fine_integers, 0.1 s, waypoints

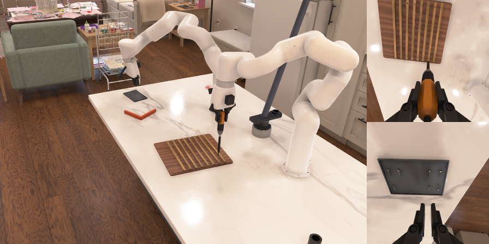R 424 -753 847, -23 -2 -97, 19 -98 -2, 11. L 356 130 1010, 1 -2 -100, -100 0 -1, 27. Camera 1141 1253 1740, -41 -77 -49, -89 46 2
42410,-75312,84670,-31043,-2958,3612,1100,35562,13029,101034,22136,-22215,273,2661

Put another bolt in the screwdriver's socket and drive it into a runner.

42375,-75329,84720,-31043,-2954,3612,1100,35563,13029,101113,22147,-22164,266,114
